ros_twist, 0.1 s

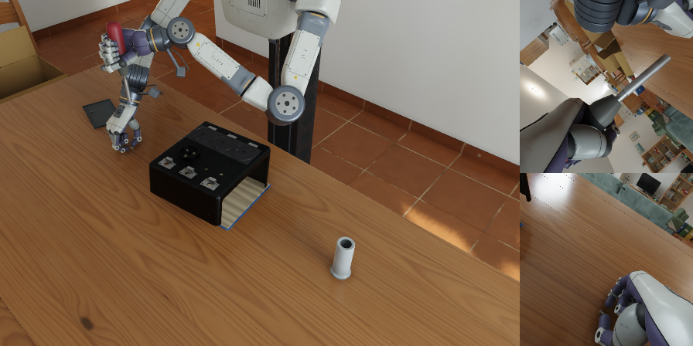R 555 -99 759, -1 17 -99, 100 6 0, 3, tips 18 33 106, 18 60 108, 6 43 74, -10 40 66, -21 39 59. L 602 -61 1079, 100 0 -7, 1 99 17, 0, tips 37 -65 102, 20 -35 73, 6 -33 72, -9 -28 69, -21 -28 67. Base. Camera 1078 919 1611, -55 -50 -66, -67 74 0

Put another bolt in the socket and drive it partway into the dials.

right_twist: {linear: {x: 0.002, y: 0.000, z: -0.017}, angular: {x: 0.00, y: 0.00, z: 0.00}}
right_gripper: {position: 0.003}
right_thumb: {thumb_x: 0.000, thumb_y: 0.000, thumb_z: 0.000}
right_index: {index_x: 0.000, index_y: 0.000, index_z: 0.000}
right_middle: {middle_x: 0.000, middle_y: 0.000, middle_z: 0.000}
right_ring: {ring_x: 0.000, ring_y: 0.000, ring_z: 0.000}
right_little: {little_x: 0.000, little_y: 0.000, little_z: 0.000}
left_twist: {linear: {x: 0.000, y: 0.000, z: 0.000}, angular: {x: 0.00, y: 0.00, z: 0.00}}
left_gripper: {position: 0.000}
left_thumb: {thumb_x: 0.000, thumb_y: 0.000, thumb_z: 0.000}
left_index: {index_x: 0.000, index_y: 0.000, index_z: 0.000}
left_middle: {middle_x: 0.000, middle_y: 0.000, middle_z: 0.000}
left_ring: {ring_x: 0.009, ring_y: -0.008, ring_z: -0.003}
left_little: {little_x: 0.000, little_y: 0.000, little_z: 0.000}
cmd_vel: {linear: {x: 0.000, y: 0.000}, angular: {z: 0.00}}
